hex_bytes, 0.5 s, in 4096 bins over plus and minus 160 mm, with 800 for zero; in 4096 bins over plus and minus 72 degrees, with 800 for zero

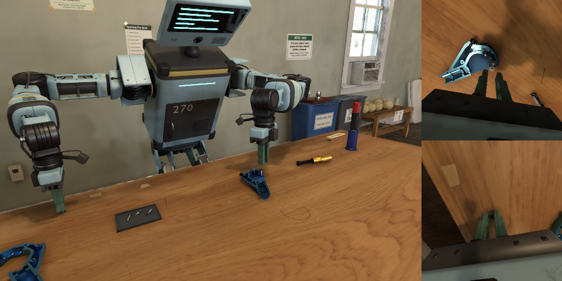R -449 360 601, 0 100 0, 47 0 -88, 13. L 168 316 772, 0 100 0, 61 0 79, 18. Base. Camera 1143, -1 29 96, 100 5 0

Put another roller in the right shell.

80A7FF7BE800800800FF67EE87A7E6800800800C6F800800800
